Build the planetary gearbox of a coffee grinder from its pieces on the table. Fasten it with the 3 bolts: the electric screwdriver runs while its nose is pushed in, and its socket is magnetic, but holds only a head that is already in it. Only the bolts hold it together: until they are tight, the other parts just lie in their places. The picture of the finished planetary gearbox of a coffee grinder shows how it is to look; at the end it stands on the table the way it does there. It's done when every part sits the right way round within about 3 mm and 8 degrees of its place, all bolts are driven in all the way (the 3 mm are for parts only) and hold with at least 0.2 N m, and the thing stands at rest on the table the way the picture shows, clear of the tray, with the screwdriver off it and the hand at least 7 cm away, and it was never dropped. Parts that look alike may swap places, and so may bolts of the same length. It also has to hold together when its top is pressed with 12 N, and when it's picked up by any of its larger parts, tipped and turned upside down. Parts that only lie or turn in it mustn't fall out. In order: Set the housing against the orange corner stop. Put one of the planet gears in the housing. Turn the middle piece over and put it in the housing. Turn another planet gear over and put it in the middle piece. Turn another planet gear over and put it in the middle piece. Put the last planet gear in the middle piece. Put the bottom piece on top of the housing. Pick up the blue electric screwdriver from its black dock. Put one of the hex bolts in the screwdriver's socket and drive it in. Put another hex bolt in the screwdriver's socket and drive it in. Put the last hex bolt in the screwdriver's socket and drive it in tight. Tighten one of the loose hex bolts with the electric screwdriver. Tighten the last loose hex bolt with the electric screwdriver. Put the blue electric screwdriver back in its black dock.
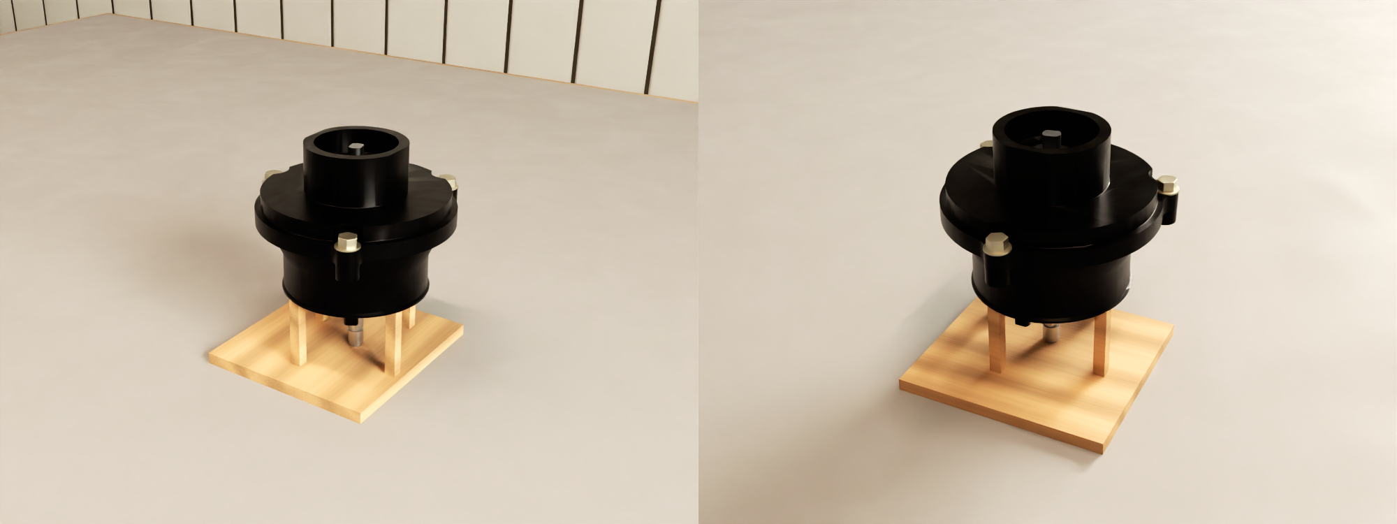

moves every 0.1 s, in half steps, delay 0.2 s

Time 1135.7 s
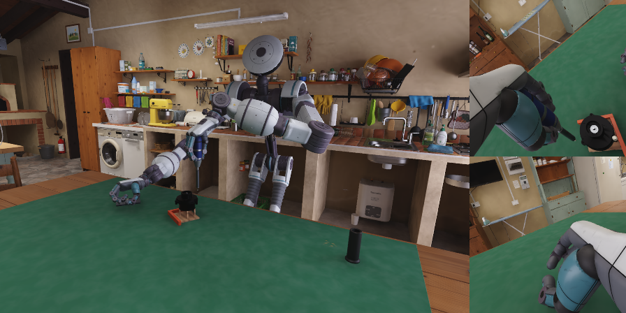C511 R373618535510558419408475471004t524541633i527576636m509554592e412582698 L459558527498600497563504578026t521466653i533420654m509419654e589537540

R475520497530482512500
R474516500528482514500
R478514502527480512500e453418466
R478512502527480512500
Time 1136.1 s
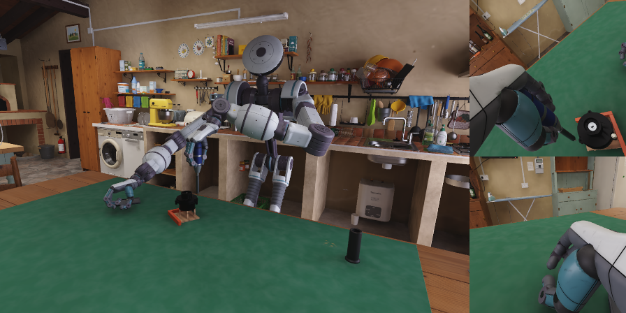C511 R366625535511576436415473454004t524541633i527576636m509554592e400567693 L459564527498600497563504578026t521466653i533420654m509419654e589539540

R481508502527478512500
R484508505526476510500 Lt503472491
R482502503523476510500
R484502505523476510500
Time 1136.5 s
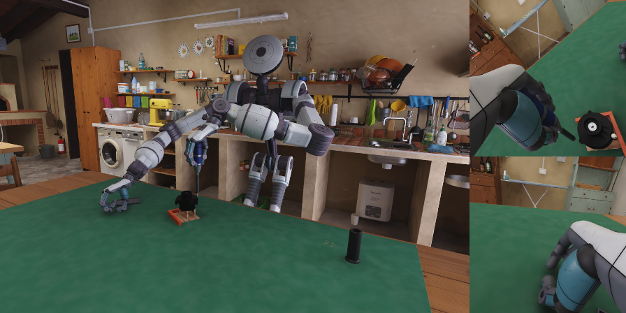C511 R362628535511587451424476440004t524541633i527576636m509554592e392552685 L459563527498600497563504578026t521466653i533420654m509419654e589539541

R486502508523474510500
R485498509522472508500 L500498500
R487494510519472508500t499499501e488432461
R487488510516472508500
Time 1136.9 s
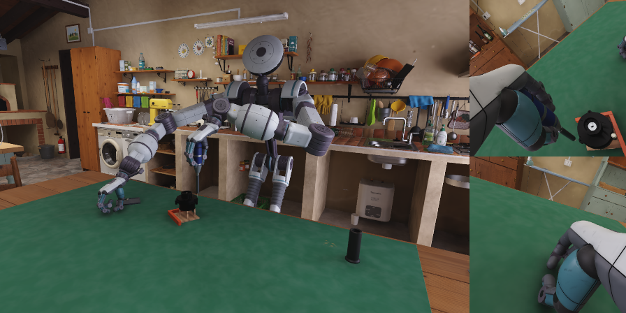C511 R358629538511595471440483422003t525542633i527576636m509554592e387537677 L460564527498600497563504578026t521466653i533420654m509419654e589539541

R490486510516470508500
R493482511515470506500
R494482512515468506500
R493478513512468506500
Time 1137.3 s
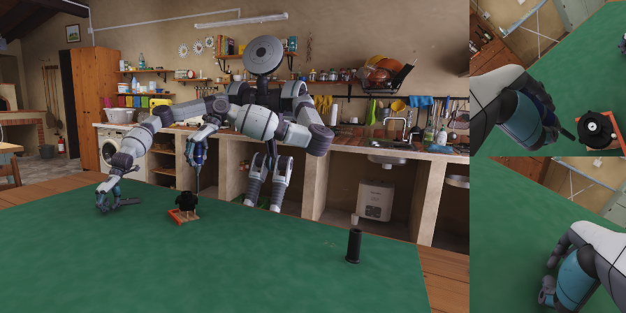C511 R355628541509598483456489411004t524541634i527576636m509554592e386526672 L459564527498600497563504578026t521466653i533420654m509419654e589539540

R491474515509468505500
R492472516509466505500
R492470516508466504500e501496494
R493468513505466504500
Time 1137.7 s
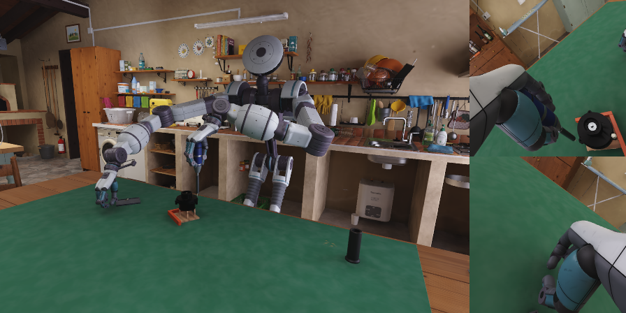C511 R353624544507600495478497403004t524541634i527576636m509554592e386527671 L459564527498600497563504578026t521466653i533420654m509419654e589539540

R491464515504466505500
R492464516501466504500
R489460516500466503500
R491466517498468501500
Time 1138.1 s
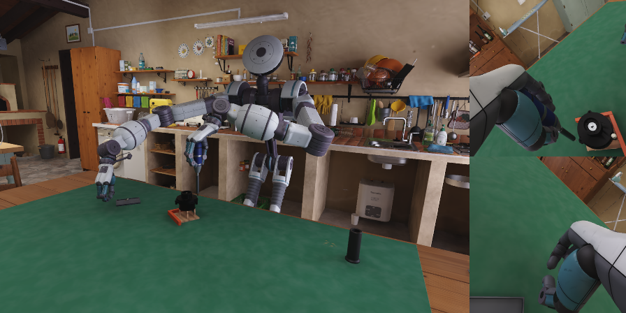C511 R351618547504600501503501400004t524541634i527576636m509554592e386526671 L459564527498600497563504578026t521466653i533420654m509419654e589539540

R493480513498472501500
R495502509500478503500
R498524504501486502500
R498534504500492500500
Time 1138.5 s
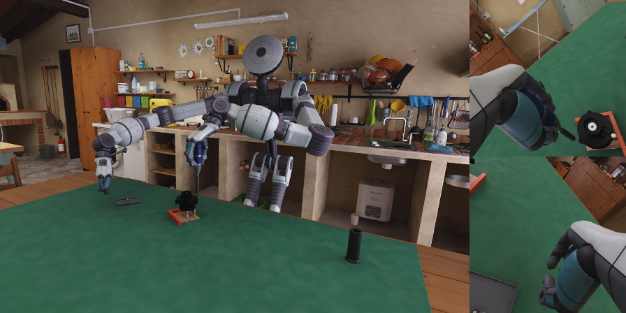C511 R349610551501600500529500404004t524541634i527576636m509554592e386527671 L459564527498600497563504578026t521466653i533420654m509419654e589539540

R498534504e507512487
R498522501
R500508500
hold
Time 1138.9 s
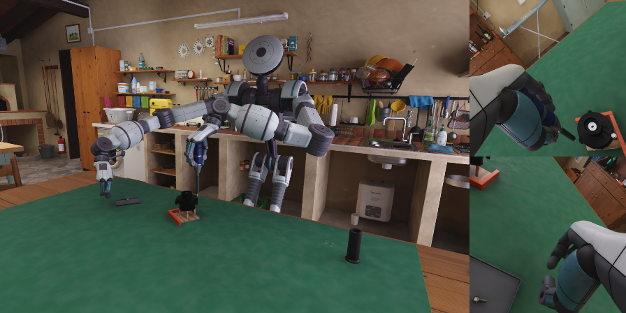C511 R349616552500600500536500407004t524541634i527576636m509554592e388530668 L459564527498600497563504578026t521466653i533420654m509419654e589539540

hold
hold
hold
hold
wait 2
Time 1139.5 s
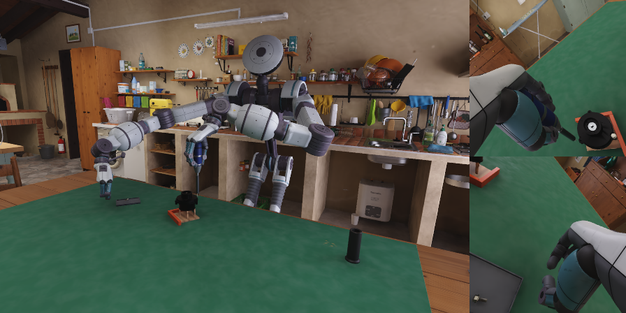C511 R349617552500600500536500407004t524541634i527576636m509554592e388530668 L459564527498600497563504578026t521466653i533420654m509419654e589539541

hold
hold
hold
hold
hold
hold
hold
hold
hold
hold
hold
hold
Li498511497
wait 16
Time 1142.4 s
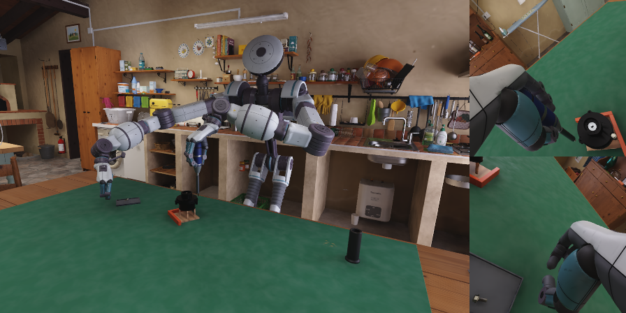C511 R349617552500600500536500407004t524541634i527576636m509554592e388530668 L459564527498600497563504578026t521466653i533420654m509418654e589539541

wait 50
L498500501
L497504502
L497506502
L497508502
L496508501
L494508502e497500500
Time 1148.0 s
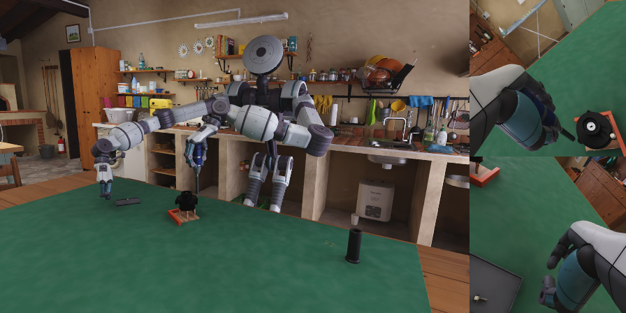C511 R349617552500600500536500407004t524541634i527576636m509554592e388530668 L459565527498600497563504578026t521466653i533420654m509418654e589540541

L495506504
L495506504
L495506504
L497506502
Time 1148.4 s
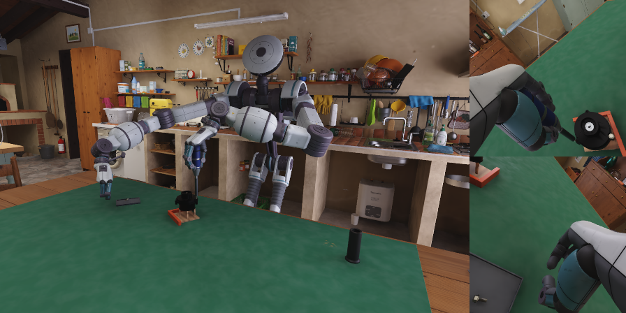C511 R349617552500600500536500407004t524541634i527576636m509554592e388530668 L458567527498600497563504578026t521466653i533420654m509418654e588540541

L498504501
L500504500
hold
L500502500
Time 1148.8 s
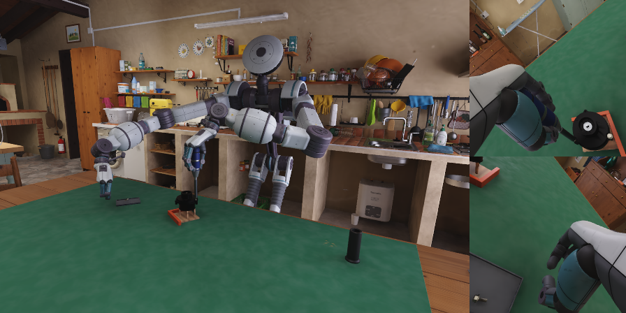C511 R349617552500600500536500407004t524541634i527576636m509554592e388530668 L457569528498600497563504578026t521466653i533420654m509418654e588541541

hold
L501500502
L501500502
hold
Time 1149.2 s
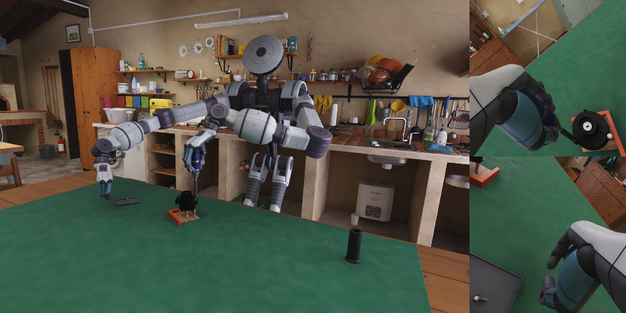C511 R349617552500600500536500407004t524541634i527576636m509554592e388530668 L457570528498600497563504578026t521466653i533420654m509418654e588542541

L500502500t502473492
hold
L500502500
L500500500
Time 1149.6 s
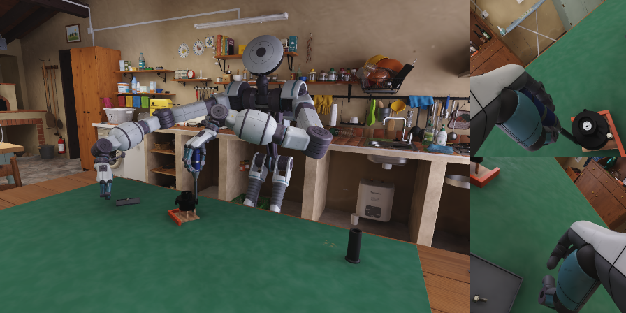C511 R349617552500600500536500407004t524541634i527576636m509554592e388530668 L457571528498600497563504578026t521466653i533420654m509418654e588542542

L500502500t502473491
hold
L500500500
L500500500
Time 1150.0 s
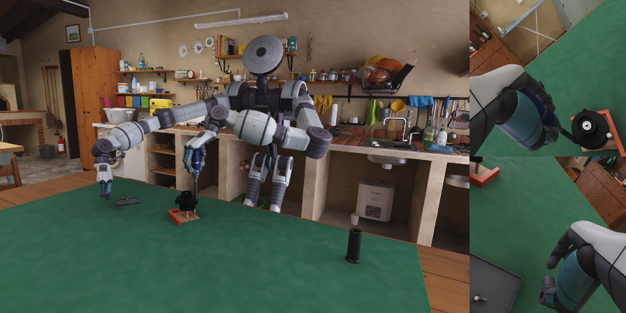C511 R349617552500600500536500407004t524541634i527576636m509554592e388530668 L457571528498600497563504578026t521466653i533420654m509418654e588542542

L500502500
hold
L501500502
L501502502
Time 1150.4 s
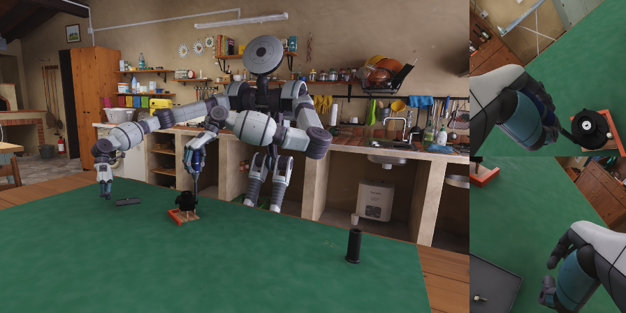C511 R349617552500600500536500407004t524541634i527576636m509554592e388530668 L457572528498600497563504578026t521466653i533420654m509418654e588543542

L500498500
hold
hold
hold
hold
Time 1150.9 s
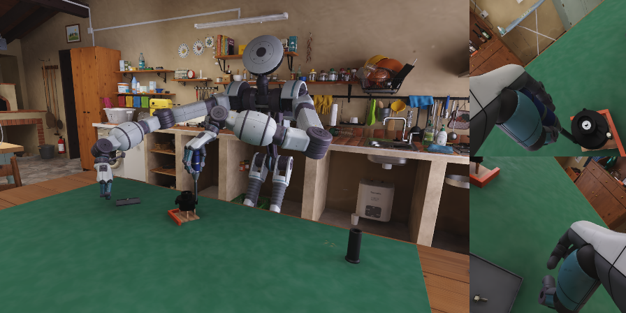C511 R349617552500600500536500407004t524541634i527576636m509554592e388530668 L457572528498600497563504578026t521466653i533420654m509418654e588543542

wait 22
Lt501473492
hold
Lm499516493
hold
hold
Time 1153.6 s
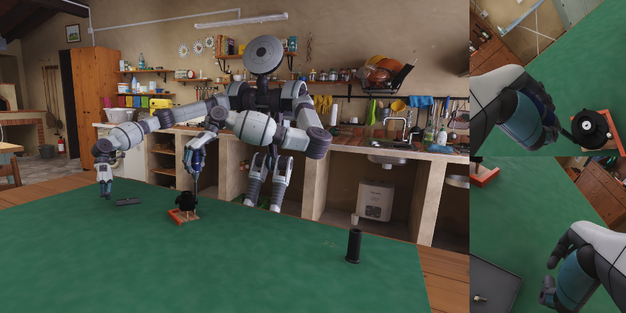C511 R349617552500600500536500407004t524541634i527576636m509554592e388530668 L457572528498600497563504578026t521466653i533420654m509418654e588543542

Li499511497
hold
hold
hold
hold
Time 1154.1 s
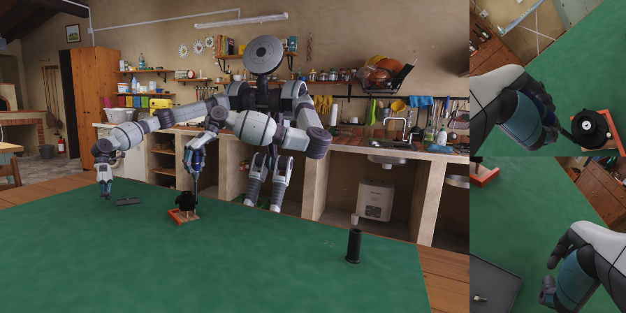C511 R349617552500600500536500407004t524541634i527576636m509554592e388530668 L457572528498600497563504578026t521466653i534421654m509419654e588543542

hold
hold
hold
Lt502473491
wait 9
Lt503473492
hold
hold
hold
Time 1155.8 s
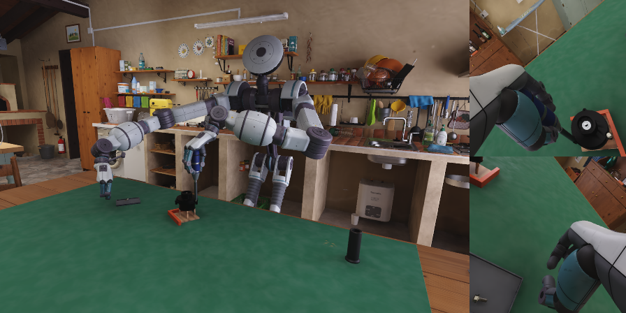C511 R349617552500600500536500407004t524541634i527576636m509554592e388530668 L457572528498600497563504578026t521466653i534420654m509419654e588543542

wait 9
Lt502473491
hold
hold
hold
Li497512496
hold
hold
Lm500515494
hold
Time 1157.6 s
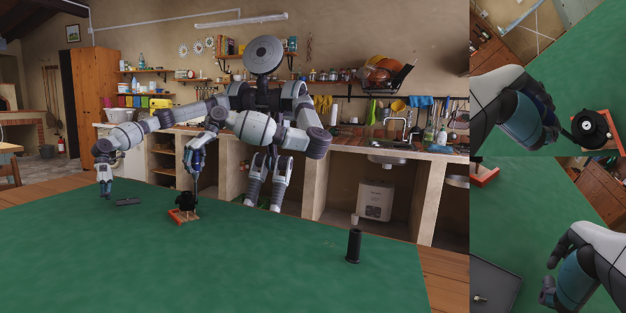C511 R349617552500600500536500407004t524541634i527576636m509554592e388530668 L457572528498600497563504578026t521466653i533420654m509419654e588543542

hold
Lt501473492
hold
hold
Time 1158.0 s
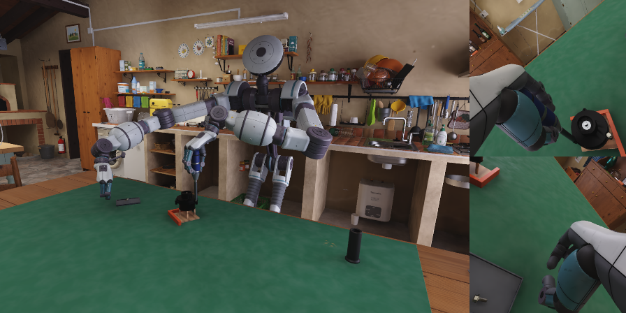C511 R349617552500600500536500407004t524541634i527576636m509554592e388530668 L457572528498600497563504578026t521466653i533420654m509419654e588543542

hold
Li499511497
hold
hold
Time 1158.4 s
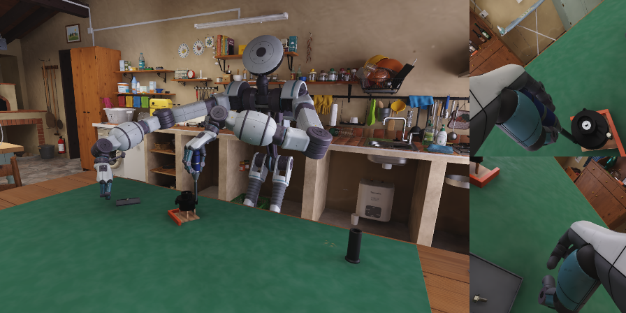C511 R349617552500600500536500407004t524541634i527576636m509554592e388530668 L457572528498600497563504578026t521467653i533421654m509419654e588543542

hold
hold
hold
Lt503472492
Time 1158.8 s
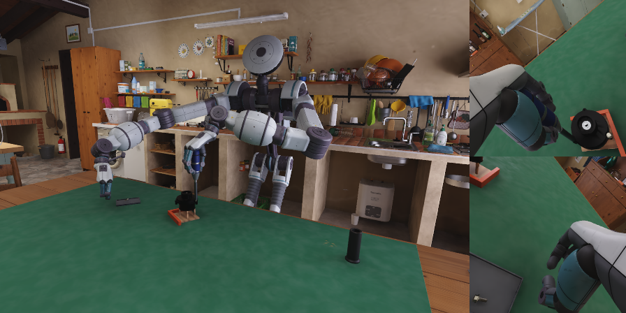C511 R349617552500600500536500407004t524541634i527576636m509554592e388530668 L457572528498600497563504578026t521467653i534421654m509419654e588543542

hold
hold
hold
Lt502473491
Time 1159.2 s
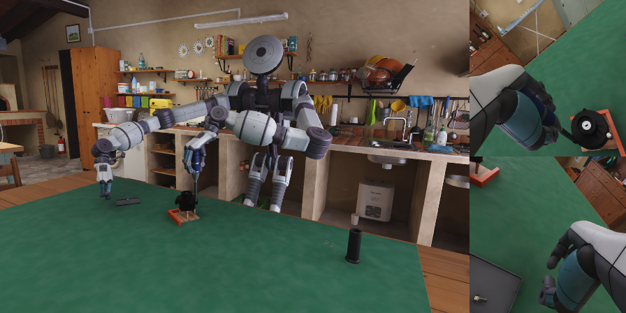C511 R349617552500600500536500407004t524541634i527576636m509554592e388530668 L457572528498600497563504578026t521466653i534421654m509418654e588543542

L501498502
hold
L503496500
L504496502
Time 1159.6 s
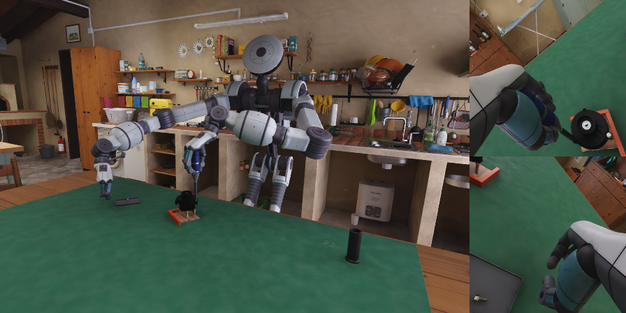C511 R349617552500600500536500407004t524541634i527576636m509554592e388530668 L457572528498600497563503578026t521466653i534421654m509418654e588543542

hold
L502498503
hold
hold
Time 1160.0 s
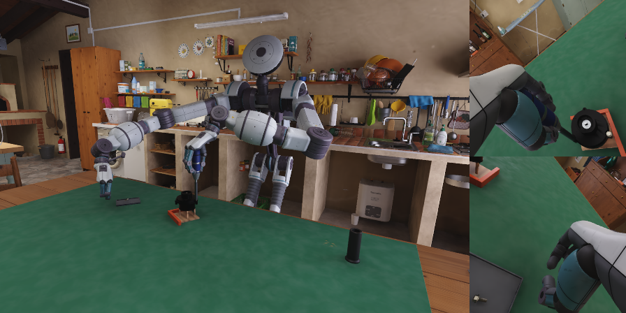C511 R349617552500600500536500407004t524541634i527576636m509554592e388530668 L458572528498600497563504578026t521466653i534421654m509418654e589543542

L501496502t503473491
hold
hold
Li497512496
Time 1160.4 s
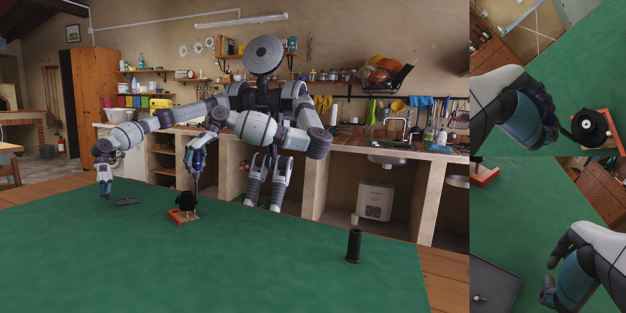C511 R349617552500600500536500407004t524541634i527576636m509554592e388530668 L458572528498600497563504578026t521466653i534421654m509418654e589543542

hold
hold
hold
hold
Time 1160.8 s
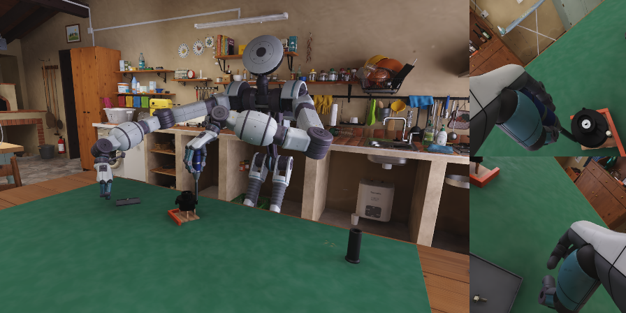C511 R349617552500600500536500407004t524541634i527576636m509554592e388530668 L458572528498600497563504578026t522466653i534420654m509419654e589543542

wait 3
L501500502t502473492
hold
L501500502
L501500502
L501504502i498511497
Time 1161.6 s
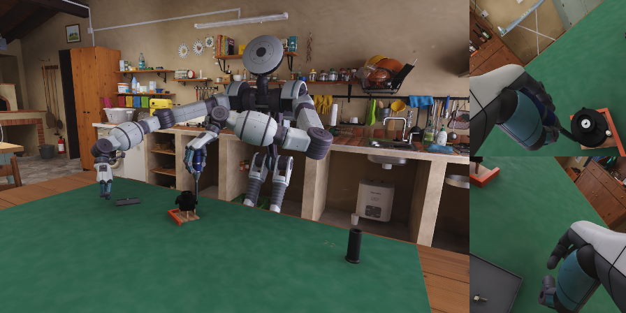C511 R349617552500600500536500407004t524541634i527576636m509554592e388530668 L458572528498600497563504578026t522467653i533420654m509419654e589543542

L501506502
L500498500t501472491
hold
hold
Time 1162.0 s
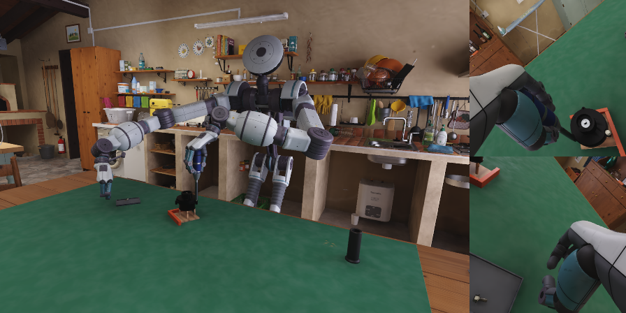C511 R349617552500600500536500407004t524541634i527576636m509554592e388530668 L458572529498600496563504578026t522467653i533420654m509419654e589543542

hold
hold
hold
L500498500
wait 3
L500498500
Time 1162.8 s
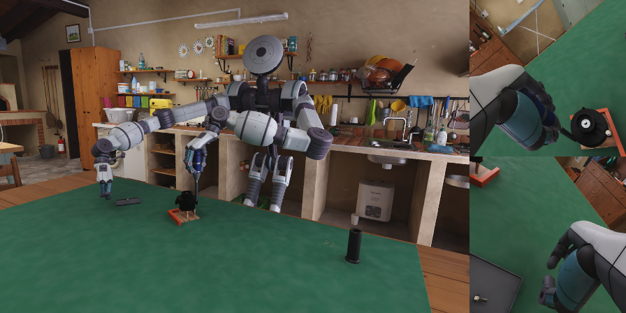C511 R349617552500600500536500407004t524541634i527576636m509554592e388530668 L458572528498600497563504578026t521467653i533420654m509419654e589543542

hold
L499498498
hold
L498498497
hold
L499498498
hold
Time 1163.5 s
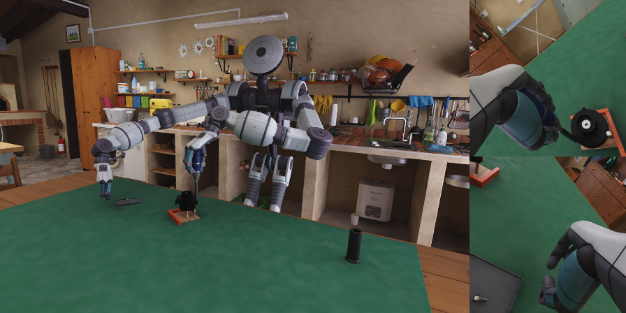C511 R349617552500600500536500407004t524541634i527576636m509554592e388530668 L458572528498600497563504578026t521466653i533420654m509419654e589543542

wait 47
L499500498
L499504498
L500506500
L501508502
L500508500
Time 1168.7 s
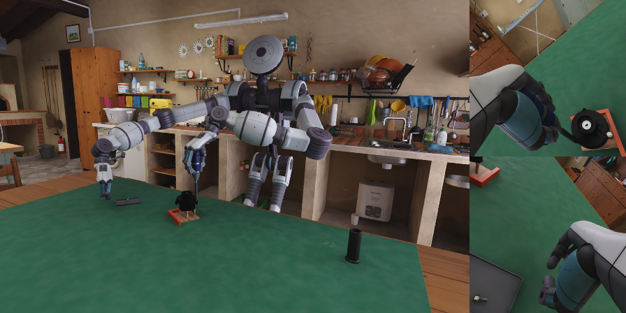C511 R349617552500600500536500407004t524541634i527576636m509554592e388530668 L458572528498600497563504578026t521466653i533420654m509419654e588543542

L500508500
L500508500
hold
hold
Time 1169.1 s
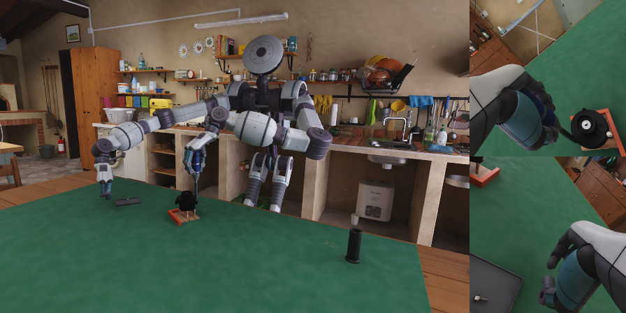C511 R349617552500600500536500407004t524541634i527576636m509554592e388530668 L458573528498600497563504578026t521466653i533420654m509418654e589544542

hold
hold
hold
hold
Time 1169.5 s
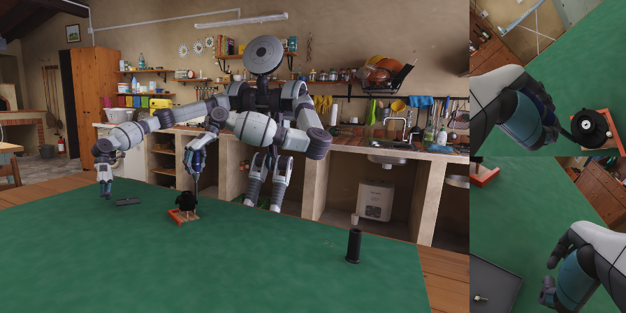C511 R349617552500600500536500407004t524541634i527576636m509554592e388530668 L458573528498600497563504578026t521466653i533420654m509418654e589544542

hold
hold
hold
hold
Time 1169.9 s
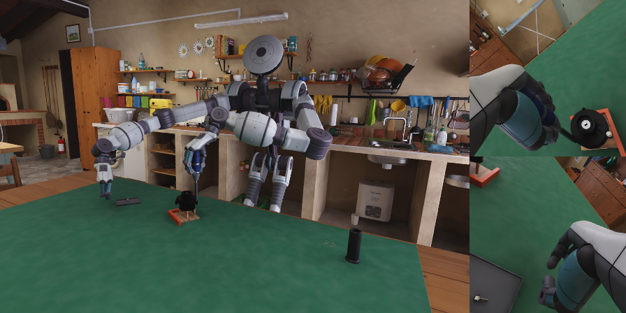C511 R349617552500600500536500407004t524541634i527576636m509554592e388530668 L458573528498600497563504578026t521466653i533420654m509419654e589544542

hold
hold
hold
hold
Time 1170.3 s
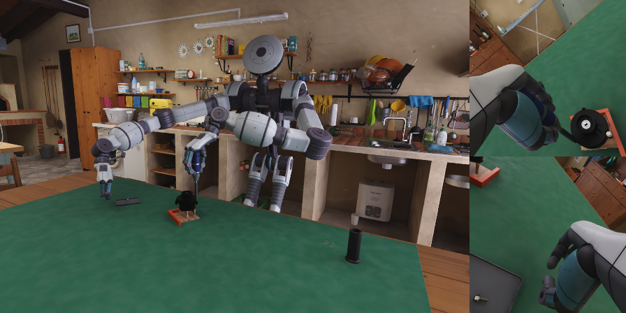C511 R349617552500600500536500407004t524541634i527576636m509554592e388530668 L458573528498600497563504578026t521466653i533420654m509419654e589544542

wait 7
Lt502473492
hold
hold
L500506500500498500500
L500504500500496500500
L500500500500492500500
L502498499500490500500
hold
L500498500500506500500
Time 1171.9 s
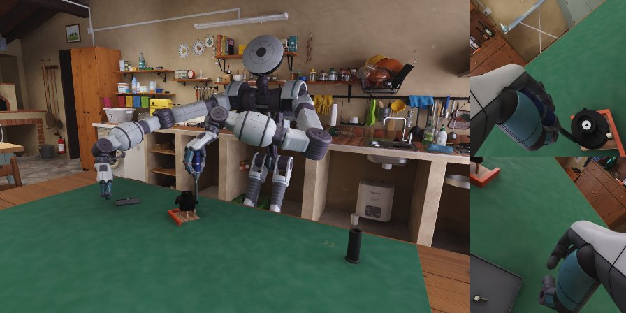C511 R349617552500600500536500407004t524541634i527576636m509554592e388530668 L458572528498600497560504580026t521466653i533420654m509419654e588544542

L500496500
L503494500498498501500
L500494500498494501500
L497492500500502500500
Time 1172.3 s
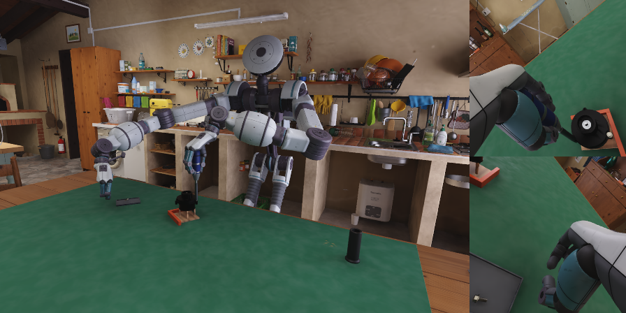C511 R349617552500600500536500407004t524541634i527576636m509554592e388530668 L458572528498600497561504579026t521466653i533420654m509419654e588544542

L500490500500506500500
L503488500498498501500
L500488500500492500500
L500490503500498500500
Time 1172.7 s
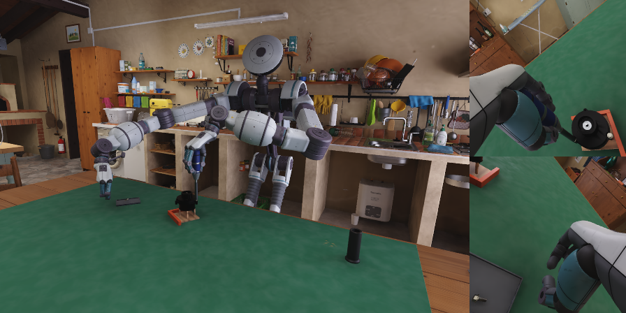C511 R349617552500600500536500407004t524541634i527576636m509554592e388530668 L458571528498600497561504579026t521466653i533420654m509418654e588544542

L500492500500504500500
hold
L500496500
hold
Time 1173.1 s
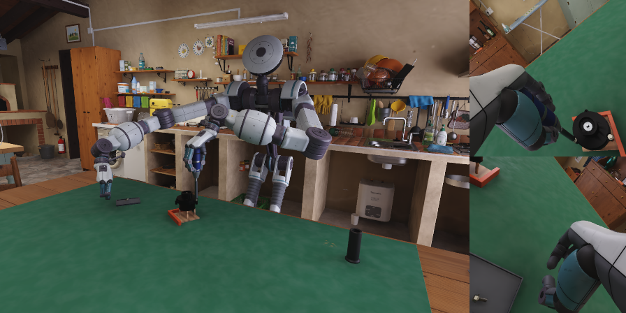C511 R349617552500600500536500407004t524541634i527576636m509554592e388530668 L458570528498600497560504580026t521466653i533420654m509419654e588543542

hold
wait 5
L501494502
L501484502e499486496
L500474500
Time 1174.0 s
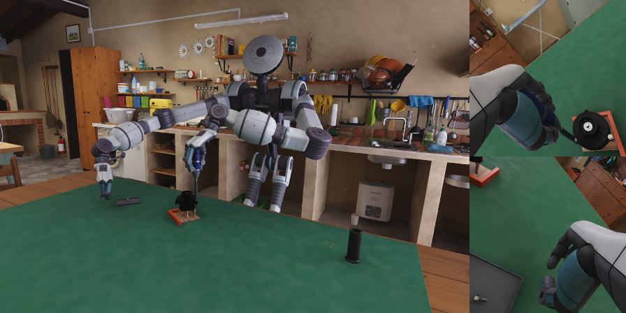C511 R349617552500600500536500407004t524541634i527576636m509554592e388530668 L458570528498600497560504580026t521466653i533420654m509419654e588543542

L500466500
L501468502t503473491
L500468500
L500476500
